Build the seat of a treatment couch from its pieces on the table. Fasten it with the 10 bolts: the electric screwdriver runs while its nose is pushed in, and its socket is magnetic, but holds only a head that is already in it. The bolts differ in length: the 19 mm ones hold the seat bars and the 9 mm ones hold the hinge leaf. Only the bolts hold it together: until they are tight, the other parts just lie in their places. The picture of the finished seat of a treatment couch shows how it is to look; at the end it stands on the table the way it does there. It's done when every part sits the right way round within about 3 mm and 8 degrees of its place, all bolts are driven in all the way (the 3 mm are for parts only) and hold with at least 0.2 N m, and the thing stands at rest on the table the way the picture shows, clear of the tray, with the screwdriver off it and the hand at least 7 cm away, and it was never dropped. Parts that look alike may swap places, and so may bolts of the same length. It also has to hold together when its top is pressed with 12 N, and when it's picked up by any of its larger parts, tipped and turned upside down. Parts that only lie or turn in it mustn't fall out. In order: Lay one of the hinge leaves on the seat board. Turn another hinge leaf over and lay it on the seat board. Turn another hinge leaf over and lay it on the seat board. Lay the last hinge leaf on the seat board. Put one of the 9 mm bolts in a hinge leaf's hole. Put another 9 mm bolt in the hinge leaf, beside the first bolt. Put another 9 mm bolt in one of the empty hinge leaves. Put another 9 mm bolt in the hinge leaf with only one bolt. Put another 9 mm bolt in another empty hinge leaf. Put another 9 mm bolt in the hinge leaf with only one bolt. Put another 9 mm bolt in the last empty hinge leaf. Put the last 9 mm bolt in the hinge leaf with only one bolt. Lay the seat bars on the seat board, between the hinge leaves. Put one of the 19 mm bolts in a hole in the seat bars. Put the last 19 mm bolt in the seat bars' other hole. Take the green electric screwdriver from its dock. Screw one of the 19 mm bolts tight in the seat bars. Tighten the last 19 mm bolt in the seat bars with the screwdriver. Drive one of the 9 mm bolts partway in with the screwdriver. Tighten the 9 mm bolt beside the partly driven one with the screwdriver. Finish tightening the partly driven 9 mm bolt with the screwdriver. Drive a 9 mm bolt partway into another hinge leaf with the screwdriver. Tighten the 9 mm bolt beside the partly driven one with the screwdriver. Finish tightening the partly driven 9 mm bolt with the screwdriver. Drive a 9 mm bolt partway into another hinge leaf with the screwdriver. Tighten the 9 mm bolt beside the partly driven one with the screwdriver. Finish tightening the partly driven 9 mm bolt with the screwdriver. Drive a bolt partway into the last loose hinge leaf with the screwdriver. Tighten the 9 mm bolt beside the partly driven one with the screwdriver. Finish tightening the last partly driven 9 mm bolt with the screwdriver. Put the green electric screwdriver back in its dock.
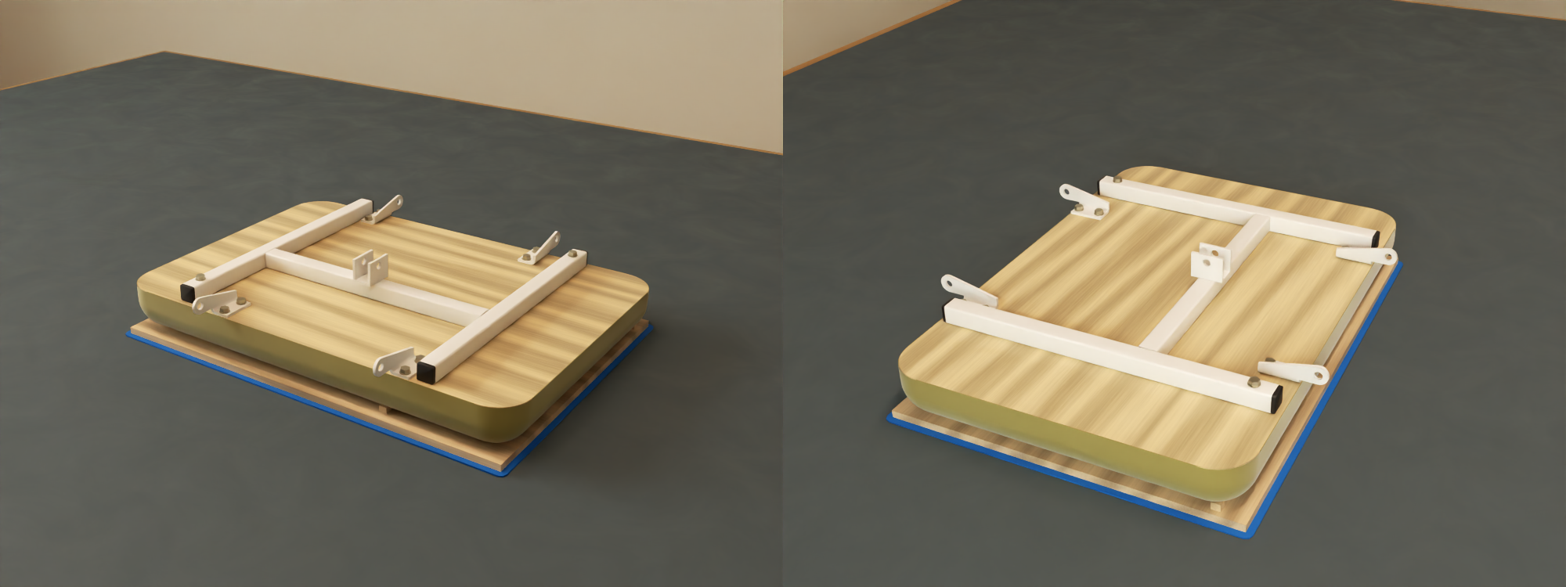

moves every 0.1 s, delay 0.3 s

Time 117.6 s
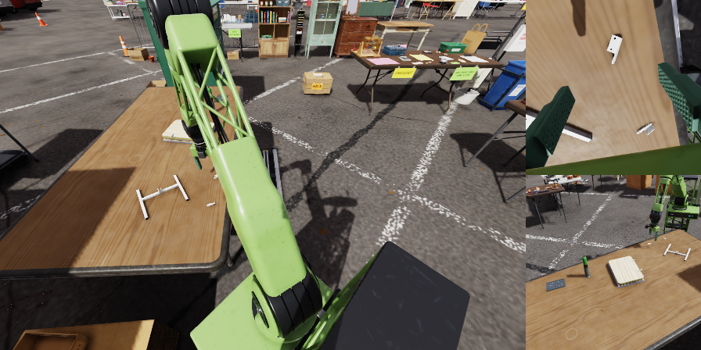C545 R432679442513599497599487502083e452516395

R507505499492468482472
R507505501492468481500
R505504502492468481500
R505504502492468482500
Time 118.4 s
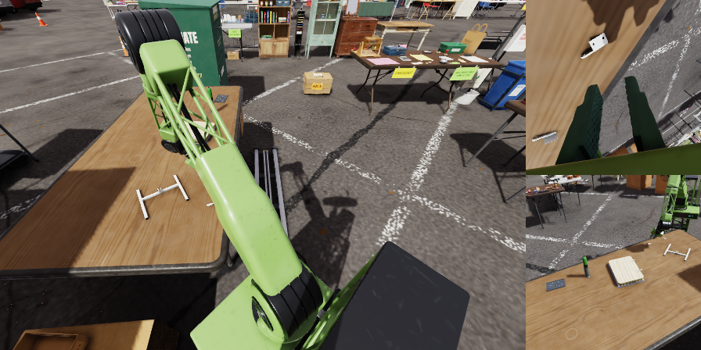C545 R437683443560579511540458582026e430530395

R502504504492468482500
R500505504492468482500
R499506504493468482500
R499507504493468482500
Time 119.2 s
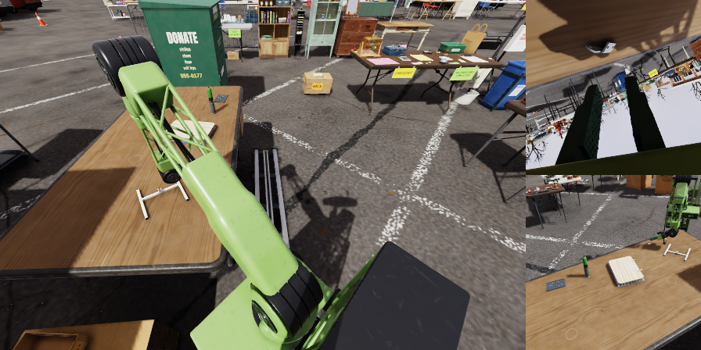C545 R437687447564553556444482581026e415541392

R499502501498491495500
R499501500499496498500
R500501500
hold
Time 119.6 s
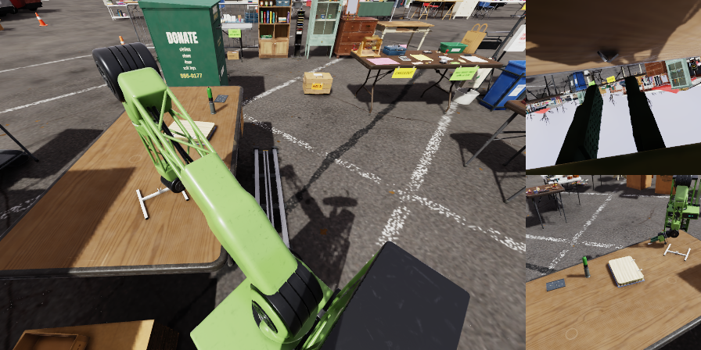C545 R436690447553548570420499561026e412545393

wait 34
R500501500
R500503500500500500485
R501508500
R501511500
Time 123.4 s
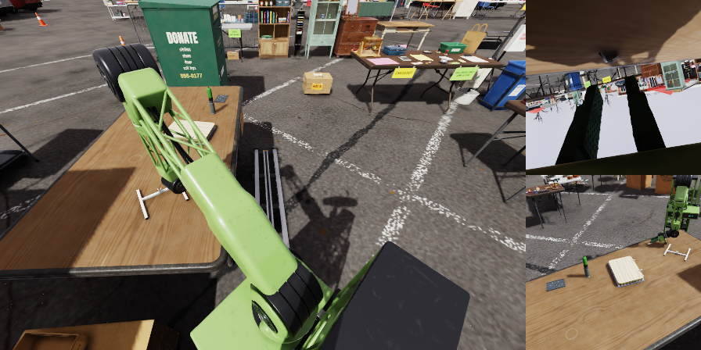C545 R436690447553548571420500560026e412546393

R501512500
R501511500500501500500
R500509500
R500507500500500500500
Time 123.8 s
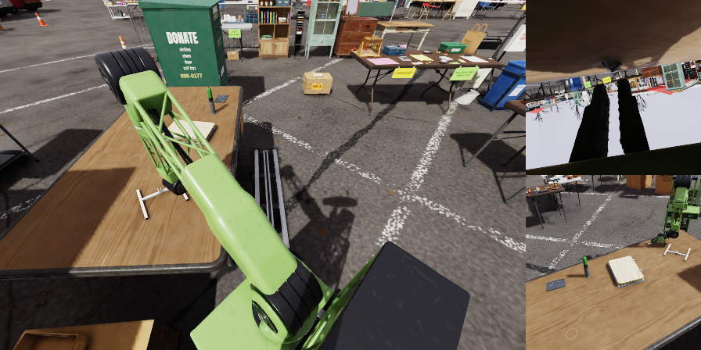C545 R436694447553548570420500560011e411549394

R500504500
R501503500
R500501500
R500501500500500500489
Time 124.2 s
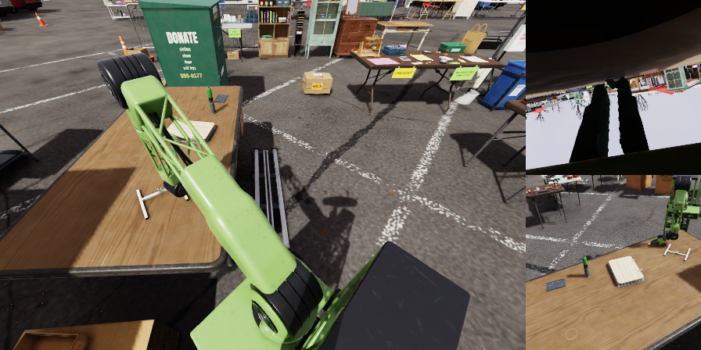C545 R436697447553548570420500560011e410552396

hold
hold
hold
hold
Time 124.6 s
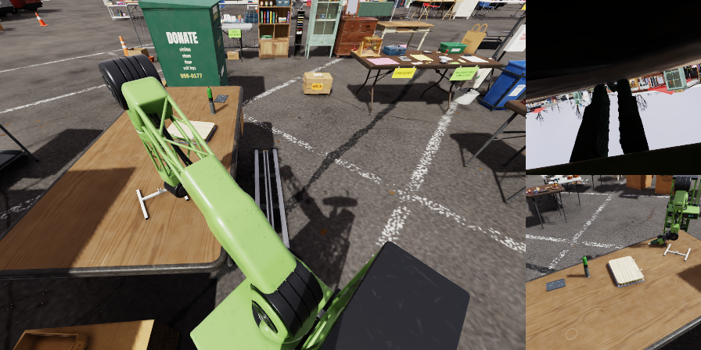C545 R436697447553547570420500560003e409553396

hold
hold
hold
hold
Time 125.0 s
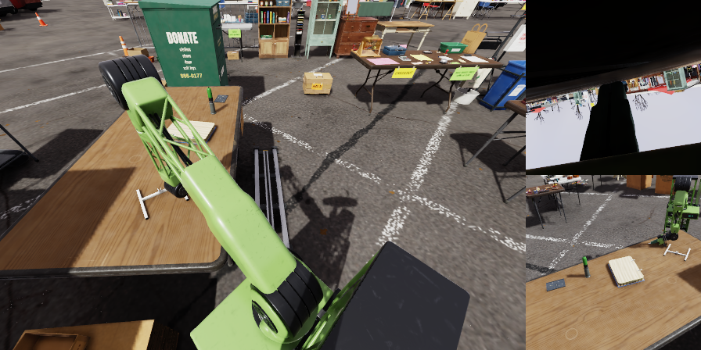C545 R436698447553548570420500560000e409553396

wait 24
R500499500
hold
R500496500
R500494500500501501500
R500490500502503503500
R501487500505506505500
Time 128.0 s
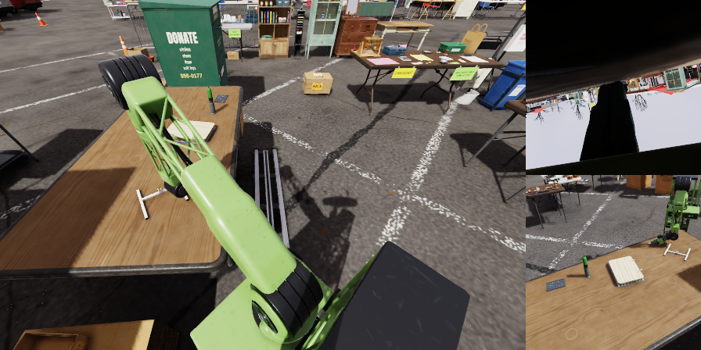C545 R436697447553548570420500560000e410552396

R501487500509511510500
R501488501513516514500
R501492501517520517500
R502495501519523519500
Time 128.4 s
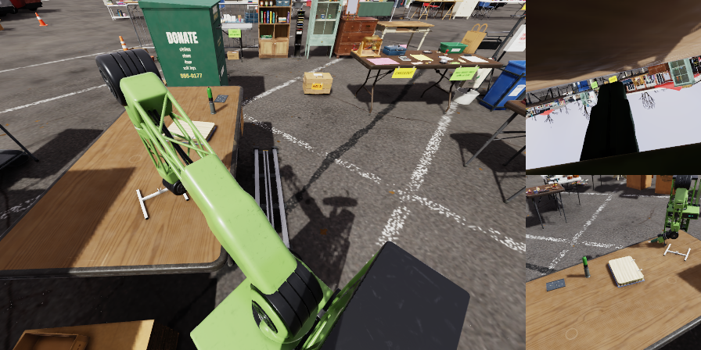C545 R436692447555547569427488567000e411548394

R502497501521524520500
R502497501521524520500
R501499500521524519500
R501499500522524518500
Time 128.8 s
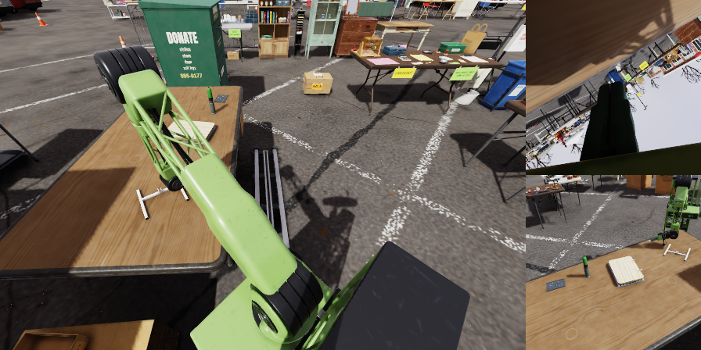C545 R437689448562546563454457577000e412547393

R501500500522524518500
R501499500522524517500
R502499500523524517500
R501500500523524516500
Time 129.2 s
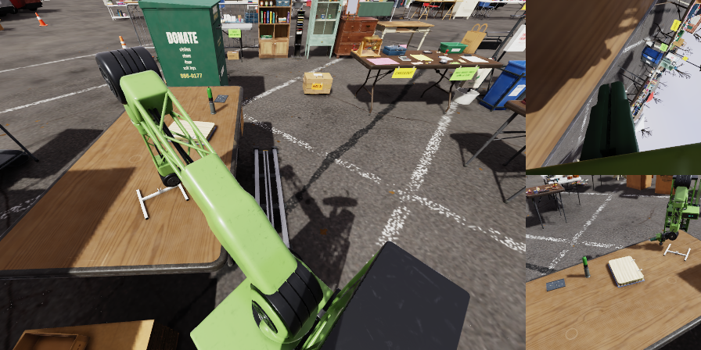C545 R438688448570546554498425567000e412548394

R501500500523525515500
R500500500524525514500
R501500500524525514500
R501500500524525513500
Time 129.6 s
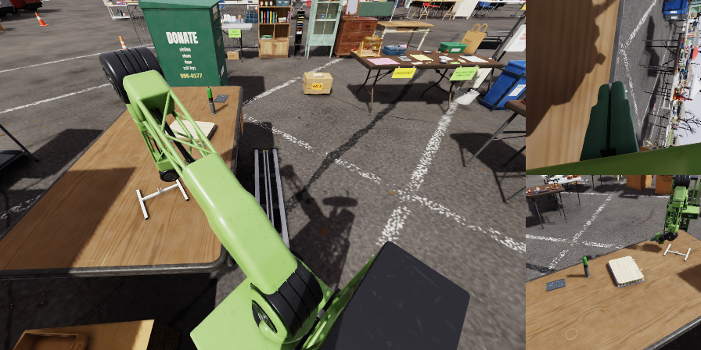C545 R439688448577548542541413526000e413548396

R500500500524526512500
R499501499524527512500
R500500499524527511500
R501500499523527510500
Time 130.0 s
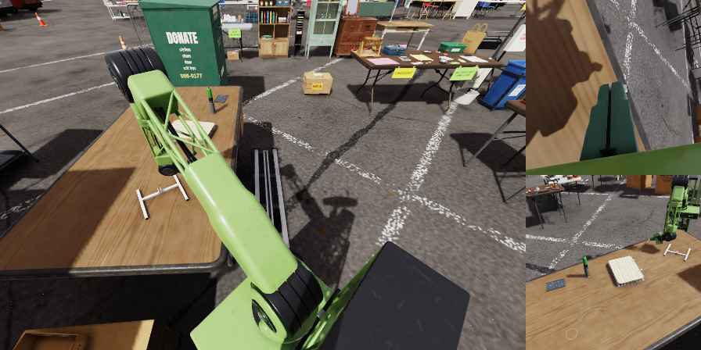C545 R439688447581551530558422476000e415549398

R500501500523527509500
R500501500524528508500
R499502500523528506500
R499503499522528506500
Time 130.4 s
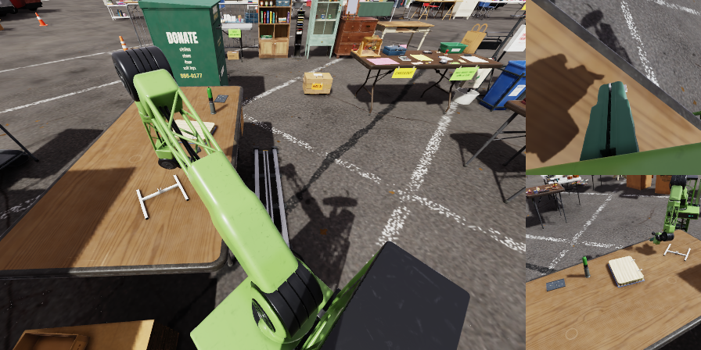C545 R439688447582556516549448430000e419549401

R499505499522528505500
R499507499521527504500
R499509500517522503500
R500508500512517502500
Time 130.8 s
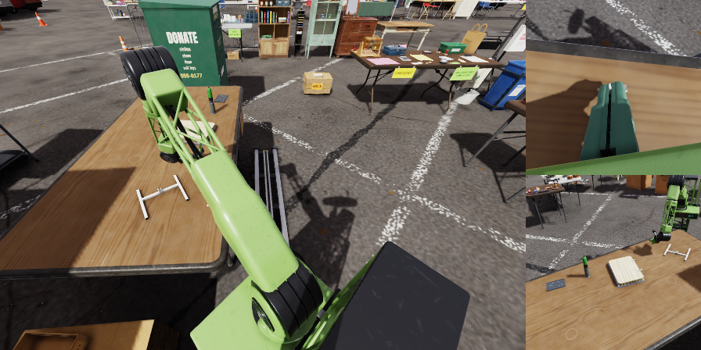C545 R438690446580560501516481403000e422549404

R500505499507511501500
R499503500503505501500
R499501500
hold
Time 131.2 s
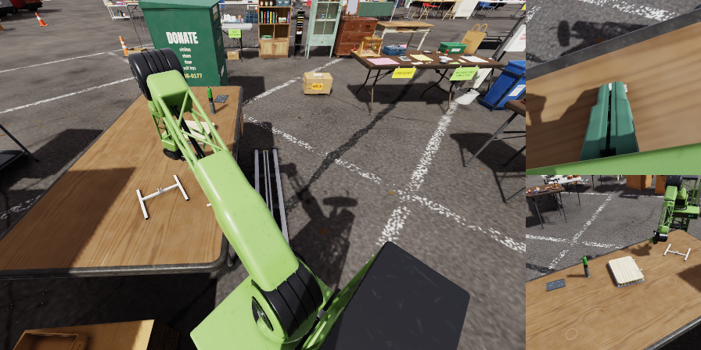C545 R438693446577563492490500400000e424552407

R500500500500500500500
R500500500
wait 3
R500501500
R499502500
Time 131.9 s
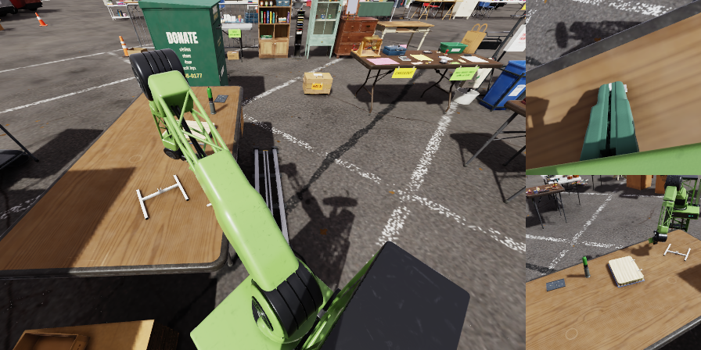C545 R438694446577564492489501401000e424552407

R499503500
R498504500501500501500
R496504501501500503500
R493504501501500506500
R491505501501500510500
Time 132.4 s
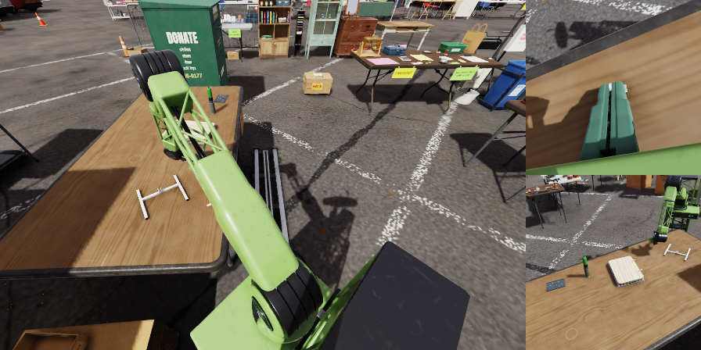C545 R438695446576564492489501401000e423552408

R491506501502500514500
R491506501502500517500
R491506501502500520500
R492506501502501521500
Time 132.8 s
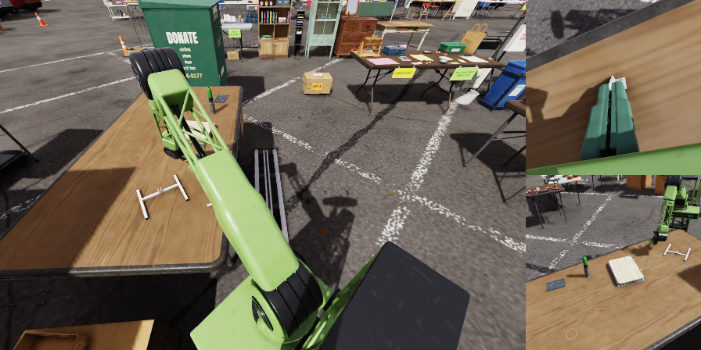C545 R435696446570571493489501401001e424551407

R493506501502501521500
R492507501503500521500
R493507501503500521500
R495506500502500521500
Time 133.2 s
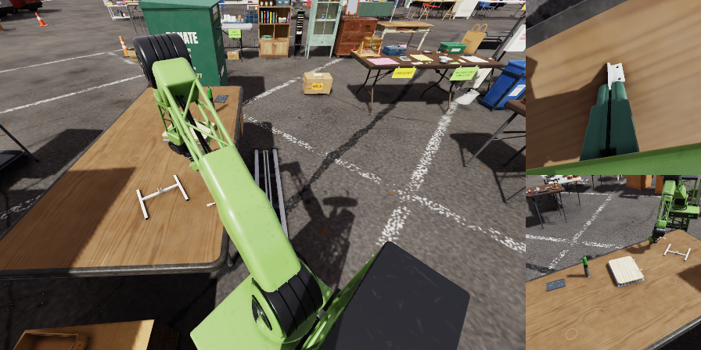C545 R432698447549587495489501401001e431542406

R495507500502500520500
R497507500502500519500
R498507500501500516500
R500506500501501511500
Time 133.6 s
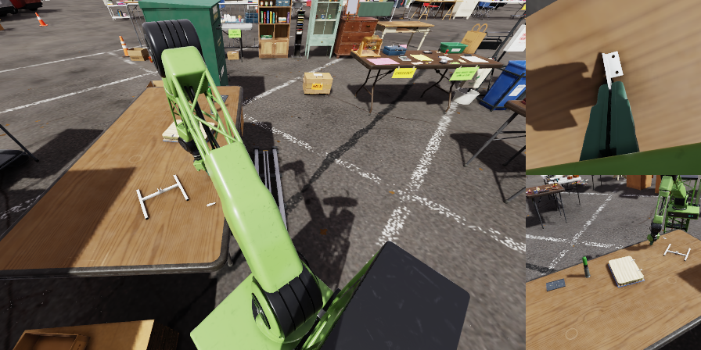C545 R429700447522598499489501401001e441535406

R500504500501500506500
R501503500500500503500
R502503500500500501514
R502503500500500501506
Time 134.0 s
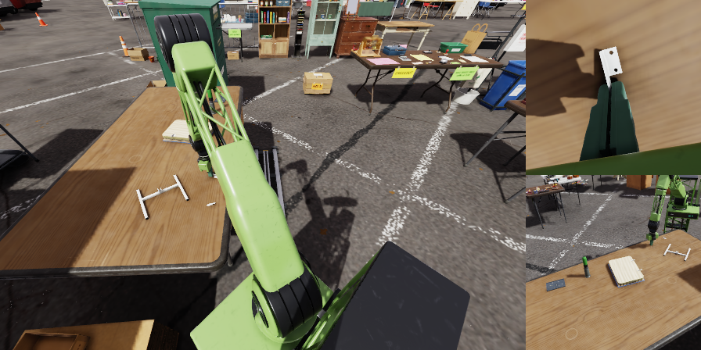C545 R427701447502600501488502401000e448532408

hold
R500502500500500500496
hold
hold
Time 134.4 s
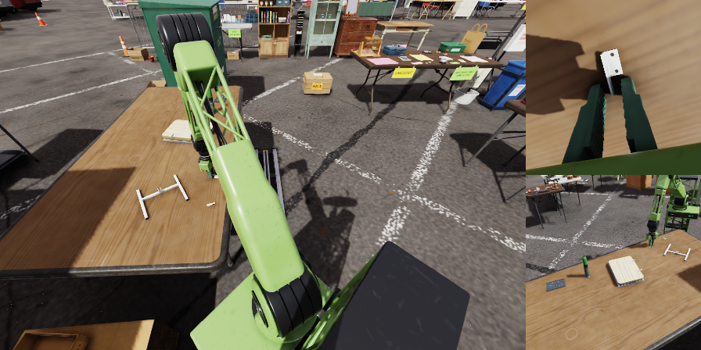C545 R428701447501600501488501401011e449532408

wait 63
R500500500500500500495
hold
R500499500
hold
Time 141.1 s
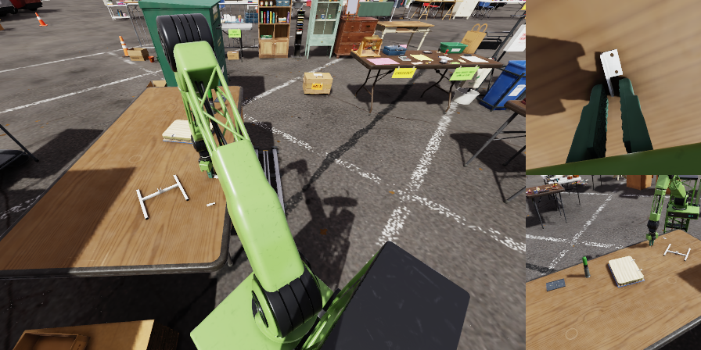C545 R428702447501600501488501401015e449532408

hold
R500498500
R500495500
R500491500500496500500
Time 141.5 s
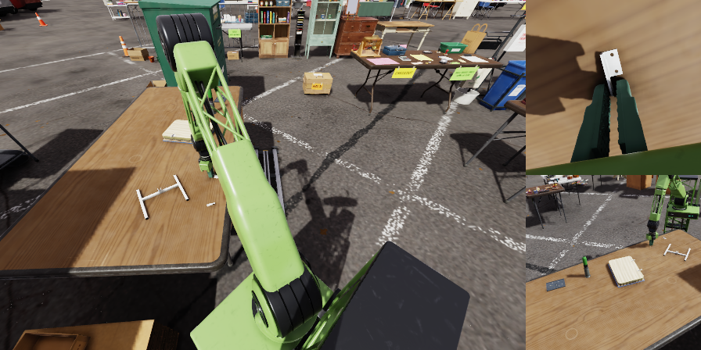C545 R428701447501600501488501401010e449532408

R500489500500491500516
R500490500500484500500
R500492500500477500500
R500495500500471500500
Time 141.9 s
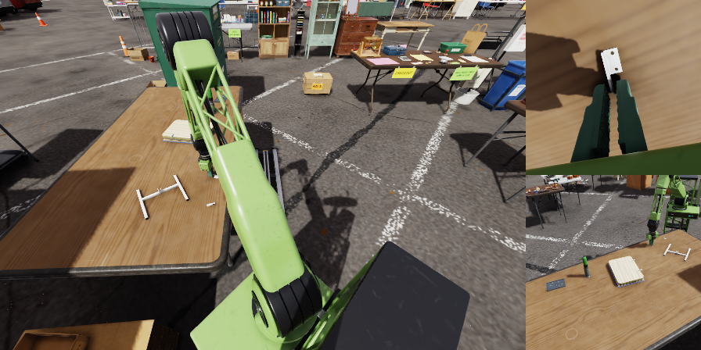C545 R428699447501600501492501400010e450529406

R500496500500466499500
R501498500500464499500
R501499500500464500500
R501500500500464500500
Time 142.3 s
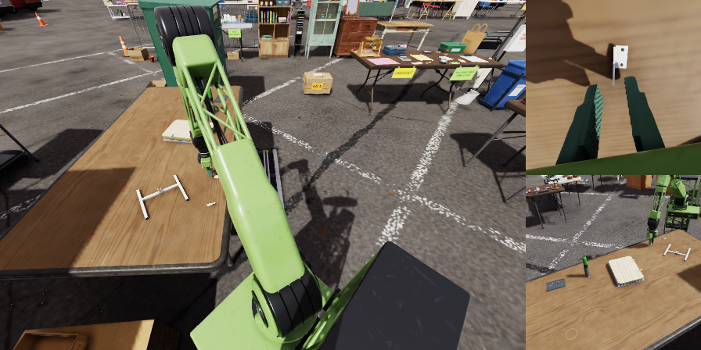C545 R428696447501600501529501404026e451527405

R500499500500463500500
R500499500500463500500
R501499500500464500500
R501499500500464500500
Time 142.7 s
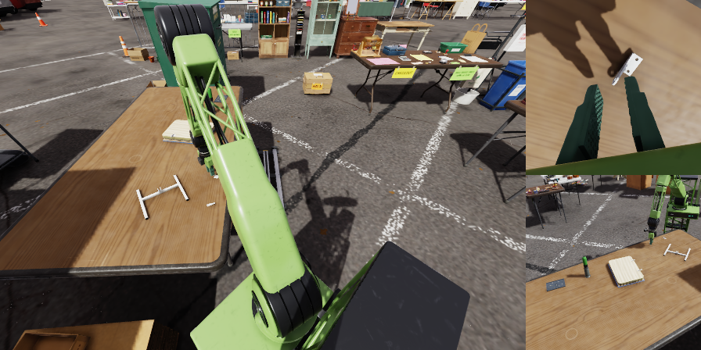C545 R429695447500600502569501428026e451527405

R500499500500464500500
R500499500500464500500
R500499500500463500500
R501499500500463500500
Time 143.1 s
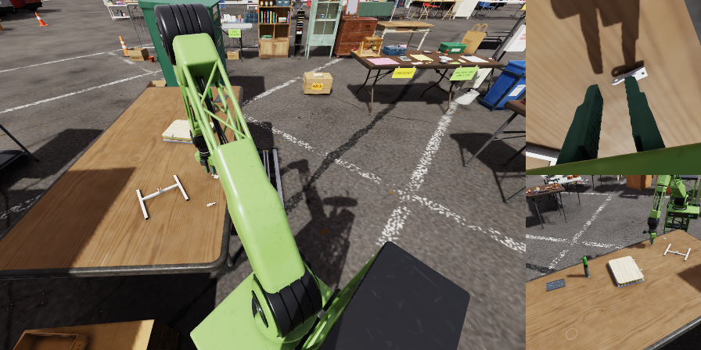C545 R429695447500600502597501474026e451527405

R501499500500464500500
R500500500500464500500
R500499500500463500500
R500499500500463500500
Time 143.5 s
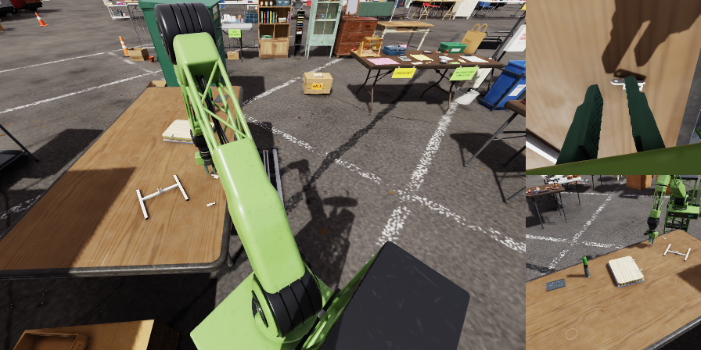C545 R429694448499600501596501528026e452526405

R501499500500464500500
R501499500500465500500
R501499500500467500500
R500499500500472500500
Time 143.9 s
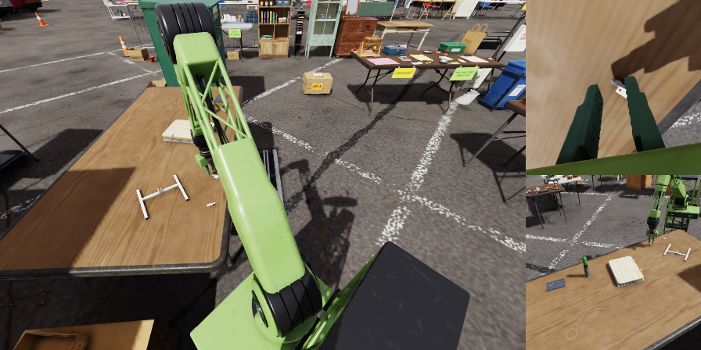C545 R429694448498600500567501574026e452526404

R500500500500478500500
R500500500500487500500
R500500500500494500500
hold
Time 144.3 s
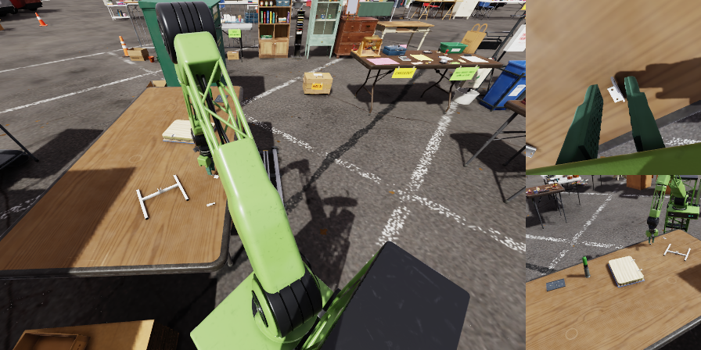C545 R429694448498600499525501597026e452526404

R500500499500499500500
hold
R500500500
hold
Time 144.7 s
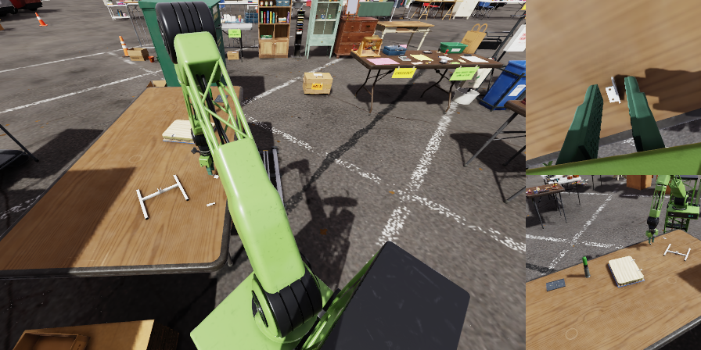C545 R429694448499600499512501599026e452526404

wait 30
R500501500
R500503500500500500488
R500507500
R500511500
R500512500
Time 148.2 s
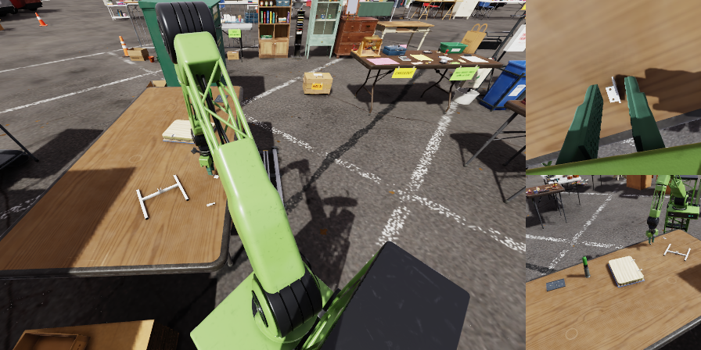C545 R429694448499600499512501599026e452526404

R499512500
R500510500
R500507500
R500503500
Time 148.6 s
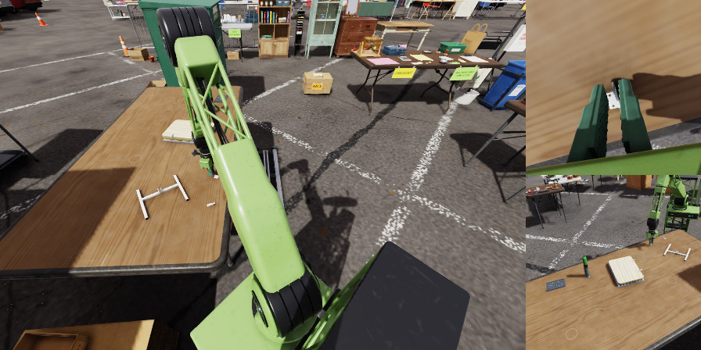C545 R429698448498600499512501599014e451530407

R500502500
R500501500
hold
R500500500500500500486
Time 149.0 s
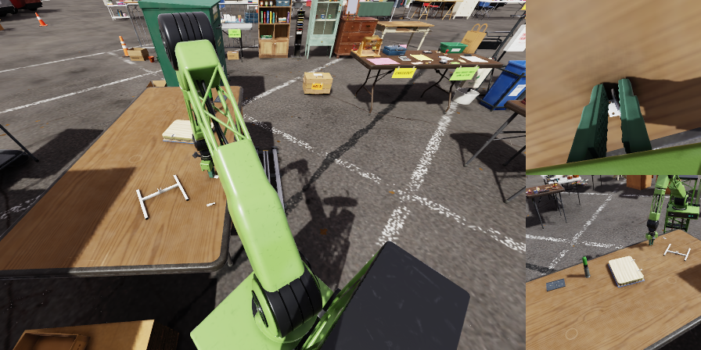C545 R429701448499600499512501599014e450531408

R500500500
hold
hold
hold
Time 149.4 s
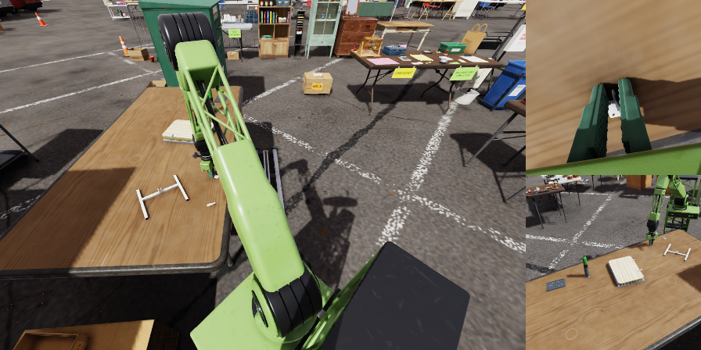C545 R429701448499600499512501599002e450531408

hold
hold
hold
hold
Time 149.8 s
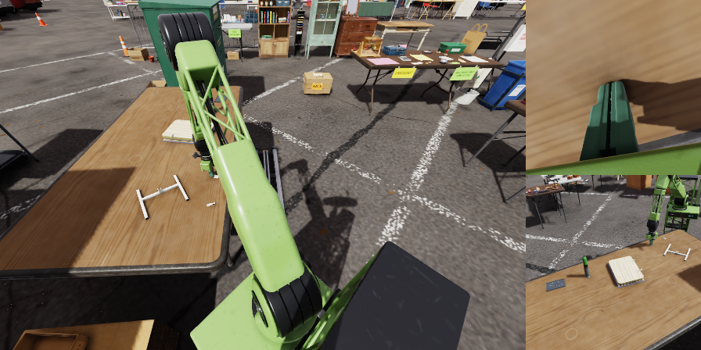C545 R429701448499600499512501599000e450531408

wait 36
R500498500
R500495500
R500491500
R500487500
R500484500
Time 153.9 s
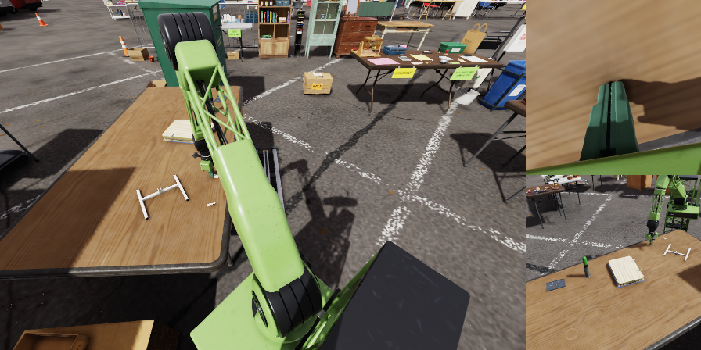C545 R429701448499600499512501599000e450531408

R500485500
R499489500
R500494500
R500497500
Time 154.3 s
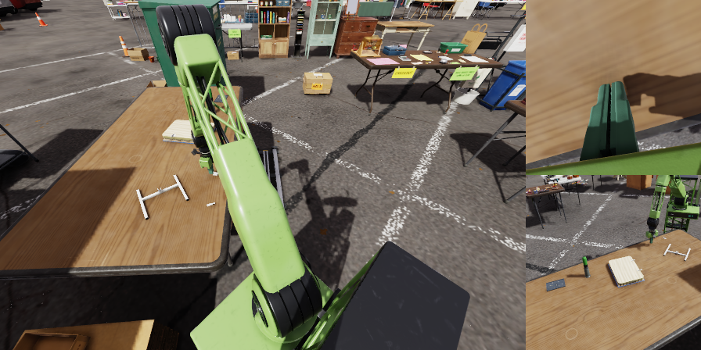C545 R429694448498600499512501599000e452526405

hold
hold
hold
hold
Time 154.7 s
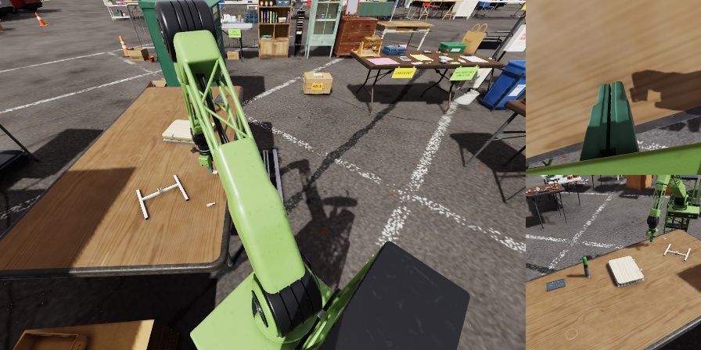C545 R429692448499600499512501599000e453525404

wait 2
B503497498
B510491495
B519484491
B527476487
B534470484
B540465481
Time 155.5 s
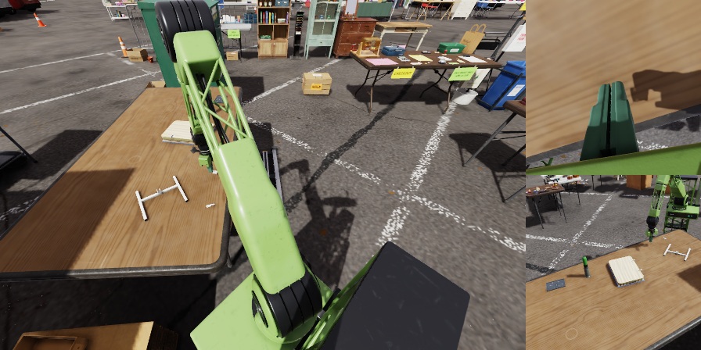C545 R429692448499600499512501599000e453525406

B546461478
B550460476
B553459475
B554459476
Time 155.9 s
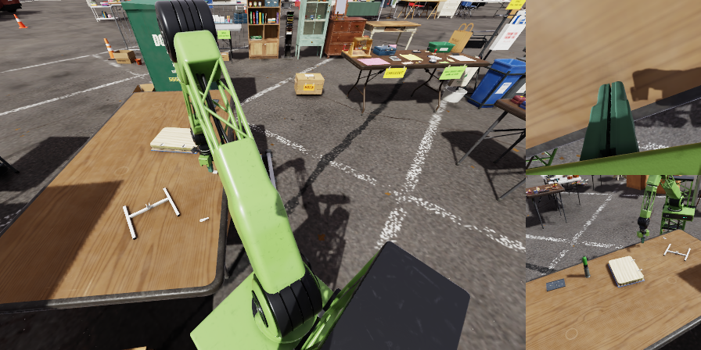C545 R429692448499600499512501599000e453525408

B553461476
B551464477
B548468479
B543473481
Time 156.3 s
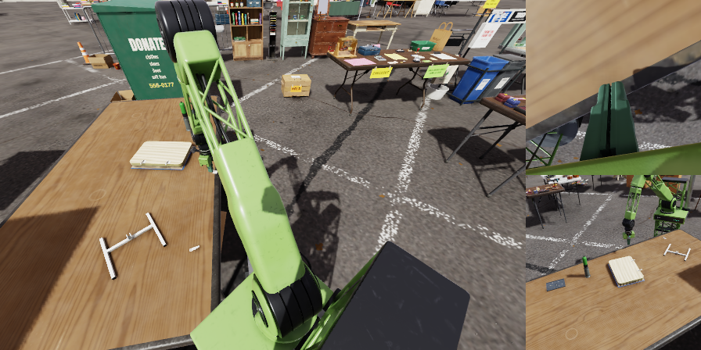C545 R429692448498600499512501599000e453525408

B536478484
B527483488
B518489492
B509495496
